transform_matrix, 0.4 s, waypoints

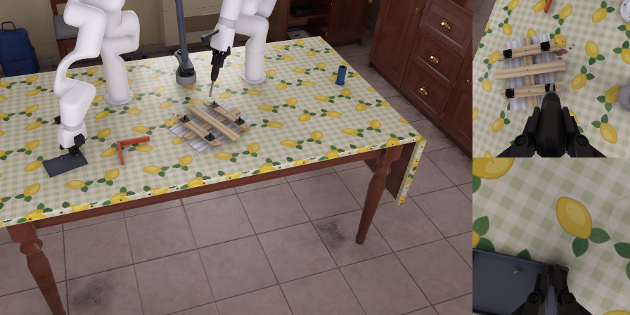R 425 -551 791, -25 -13 -96, -47 88 0, 8. L 240 91 984, 26 -33 -91, -94 -31 -15, 31. Camera 1942 -414 1961, -72 25 -65, 31 95 3
right matrix: -0.847 -0.470 -0.249 0.425 -0.451 0.883 -0.132 -0.551 0.281 0.001 -0.960 0.791; gripper: 0.008
left matrix: 0.233 -0.938 0.256 0.240 -0.893 -0.310 -0.326 0.091 0.385 -0.152 -0.910 0.984; gripper: 0.031

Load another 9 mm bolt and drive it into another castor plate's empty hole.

right matrix: -0.846 -0.471 -0.248 0.425 -0.452 0.882 -0.133 -0.551 0.281 0.000 -0.960 0.789; gripper: 0.000
left matrix: 0.232 -0.938 0.257 0.239 -0.892 -0.310 -0.328 0.090 0.388 -0.153 -0.909 0.985; gripper: 0.000
